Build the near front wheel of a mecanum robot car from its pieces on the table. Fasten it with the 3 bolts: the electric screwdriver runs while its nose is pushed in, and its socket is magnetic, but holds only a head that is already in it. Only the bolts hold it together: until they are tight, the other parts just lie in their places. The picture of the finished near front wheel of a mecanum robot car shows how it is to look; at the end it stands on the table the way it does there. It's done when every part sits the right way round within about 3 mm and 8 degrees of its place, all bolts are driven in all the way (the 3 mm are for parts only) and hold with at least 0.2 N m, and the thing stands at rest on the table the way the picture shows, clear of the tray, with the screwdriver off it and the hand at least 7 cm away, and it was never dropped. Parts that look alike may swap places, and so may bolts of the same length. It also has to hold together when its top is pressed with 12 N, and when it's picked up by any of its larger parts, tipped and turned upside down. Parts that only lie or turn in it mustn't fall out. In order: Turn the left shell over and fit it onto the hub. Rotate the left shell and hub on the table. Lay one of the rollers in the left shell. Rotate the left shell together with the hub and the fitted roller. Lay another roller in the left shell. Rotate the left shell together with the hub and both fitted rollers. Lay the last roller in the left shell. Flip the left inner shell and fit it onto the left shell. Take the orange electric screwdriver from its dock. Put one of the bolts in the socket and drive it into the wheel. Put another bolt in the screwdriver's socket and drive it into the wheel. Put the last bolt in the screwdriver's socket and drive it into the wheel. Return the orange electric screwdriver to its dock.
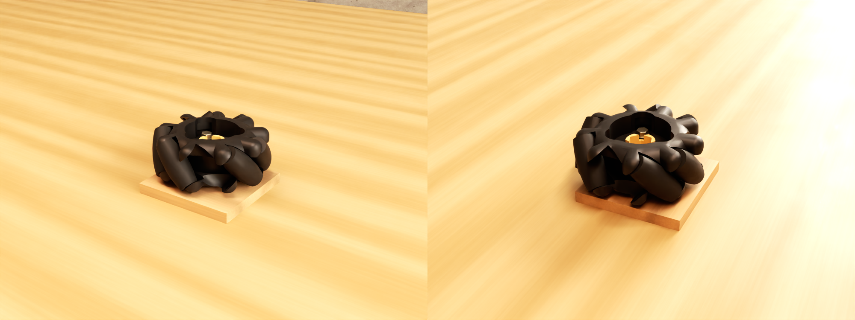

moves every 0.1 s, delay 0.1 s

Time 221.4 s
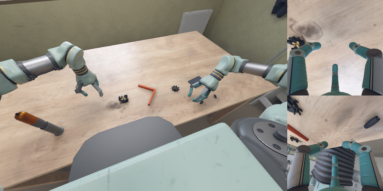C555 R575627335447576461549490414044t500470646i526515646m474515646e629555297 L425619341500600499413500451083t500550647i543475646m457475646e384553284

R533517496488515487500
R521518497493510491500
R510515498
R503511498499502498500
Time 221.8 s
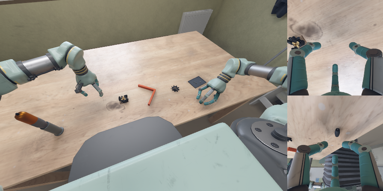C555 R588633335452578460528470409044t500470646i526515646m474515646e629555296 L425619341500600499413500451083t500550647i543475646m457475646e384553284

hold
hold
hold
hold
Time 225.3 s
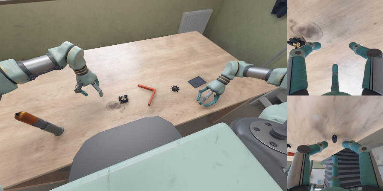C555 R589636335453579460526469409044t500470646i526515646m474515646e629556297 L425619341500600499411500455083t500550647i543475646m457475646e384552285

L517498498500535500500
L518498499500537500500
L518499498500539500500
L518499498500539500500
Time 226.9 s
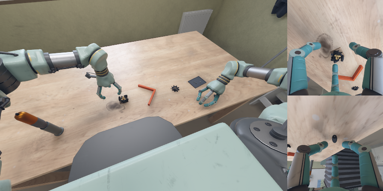C555 R588636335453579460526469409044t500470646i526515646m474515646e629556297 L449621341499600500469500595083t500550647i543475646m457475646e398545295

L518504498500539500500
L518504498500539500500
L518505499500538499500
L519505499500538499500
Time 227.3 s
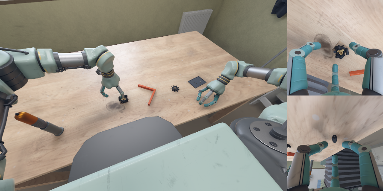C555 R588636335453579460526469409044t500470646i526515646m474515646e629556297 L455623341499600500514500599083t500550647i543475646m457475646e403544298

L518506499500538499500
L517508498500536500500
L513510498501529500500
L510513498501522500500
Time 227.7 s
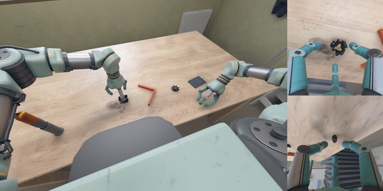C555 R588636335453579460526469409044t500470646i526515646m474515646e629556297 L461625341499600500554501584083t500550647i543475646m457475646e408544301

L505513498
L502511499500506500500
L501506499
L500502499
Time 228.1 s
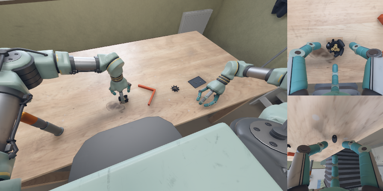C555 R588636335453579460526469409044t500470646i526515646m474515646e629556297 L464630341499600500570500572083t500550647i543475646m457475646e411547302

hold
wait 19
L499500499
L499503499
L500507499
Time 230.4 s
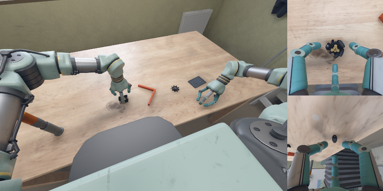C555 R588636335453579460526469409044t500470646i526515646m474515646e629556297 L464631341499600500570501572083t500550647i543475646m457475646e411547302

L500511498
L500512498
L499511498
L499507499
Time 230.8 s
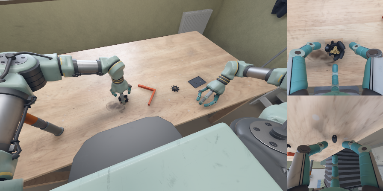C555 R588636335453579460526469409044t500470646i526515646m474515646e629556297 L464634341499600500570501572083t500550647i543475646m457475646e411550302

hold
hold
hold
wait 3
Lt500492500i493504500m507504500
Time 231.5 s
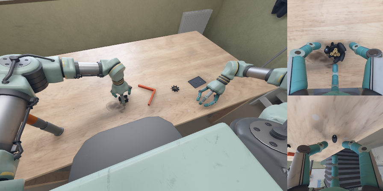C555 R588636335453579460526469409044t500470646i526515646m474515646e629556297 L464636341499600500570501571083t500550647i543475646m457475646e412551302

Lt500488500i490506500m510506500
Lt500488500i490506500m510506500
Lt500487500i490506500m510506500
Lt500498499i498501500m502501500
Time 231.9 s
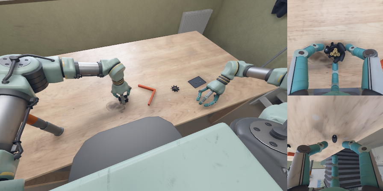C555 R588636335453579460526469409044t500470646i526515646m474515646e629556297 L464636341499600500570501571062t500539647i534480647m466480646e412551302

Lt500496499i495503499m505503499
Lt500494497i492505497m508505497
Lt500493498i492505498
Lt500492498i491505498m509506498
hold
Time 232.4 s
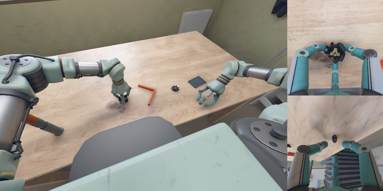C555 R588636335453579460526469409044t500470646i526515646m474515646e629556297 L464636341499600500570501572060t500538646i533481646m467481646e412551302

hold
Li492505498
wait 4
L500499498500498500500
L500499498500495500500
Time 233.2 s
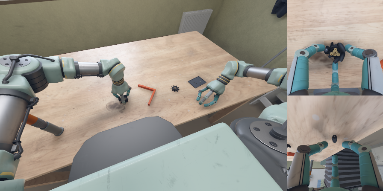C555 R588636335453579460526469409044t500470646i526515646m474515646e629556297 L464636341499600500570501572060t500537646i533481646m467481646e412551302

L500499499500490500500
L500499499500484500500
L499499499500477500500
L499499499501473500500m510505498
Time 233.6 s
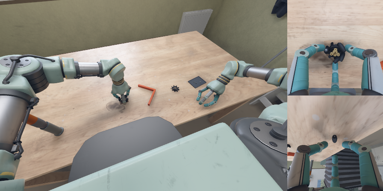C555 R588636335453579460526469409044t500470646i526515646m474515646e629556297 L464636341499600500563501578060t500537646i533481646m467481646e412552302

L499499499501470500500
L500499498500469500500
L500499498500469500500m509506498
L500499499500469500500
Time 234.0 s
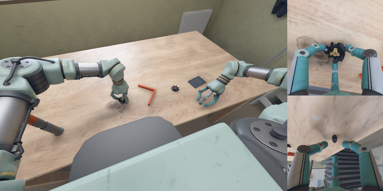C555 R588636335453579460526469409044t500470646i526515646m474515646e629556297 L464636341499600500534500594060t500537646i533481646m467481646e411553302

L499499499500469500500
L499499499500469500500
L499499499501469500500
L500499498501469500500
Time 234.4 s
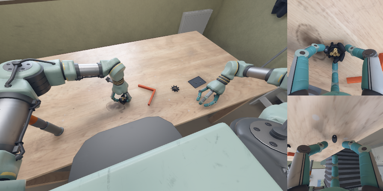C555 R588636335453579460526469409044t500470646i526515646m474515646e629556297 L464636341499600499499501600060t500537646i533481646m467481646e411555302

L500499498500469500500
L500499499500469500500i491504498
L500499499500468500500
L500499499500468500500
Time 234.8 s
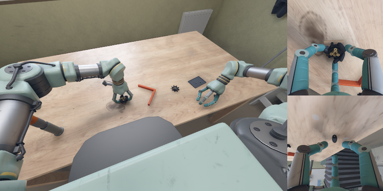C555 R588636335453579460526469409044t500470646i526515646m474515646e629556297 L464636341499600499464500593060t500537646i533481646m467481646e410557301

L499499499500469500500
L499499499500469500500
L499499499501469500500t500493499
L499499499501469500500
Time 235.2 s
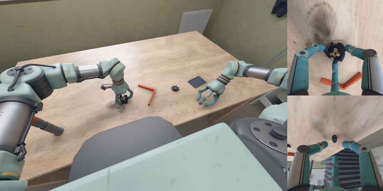C555 R588636335453579460526469409044t500470646i526515646m474515646e629556297 L464636341499600499433500574060t500537646i533481646m467481647e410559301

L499499499500469500500
L500499499500470500500
L500499499500472500500
L500499498500476500500
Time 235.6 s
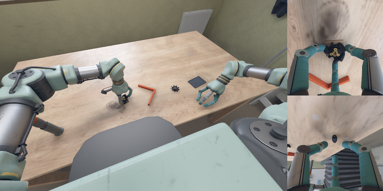C555 R588636335453579460526469409044t500470646i526515646m474515646e629556297 L464636341499600499411500546060t500537647i533481646m467481647e409562300

L499499499500482500500
L499499498500488500500m509507497
hold
hold
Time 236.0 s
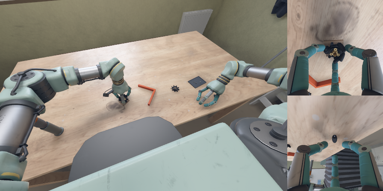C555 R588636335453579460526469409044t500470646i526515646m474515646e629556297 L464636341500600499403500524060t500537647i533481646m467481647e409563300

L500499499
Lm509506498
hold
hold
hold
hold
hold
hold
hold
hold
hold
Li492505498
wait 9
Lt500494498i493504498m508505498
Lt500497499i497502499m503502499
Lt500501500i501500500m499500500
Lt500502500i502499500m498499500
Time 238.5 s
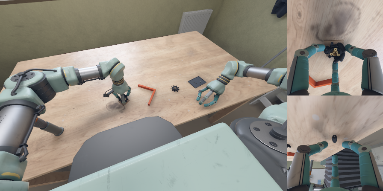C555 R588636335453579460526469409044t500470646i526515646m474515646e629556297 L464636341500600499402500522060t500538647i533481646m467481646e409564300

Lt500503500i503498500m497498500
Lt500504500i503498500m496498500
Lt500510500i508495500m491495500
Lm493496500
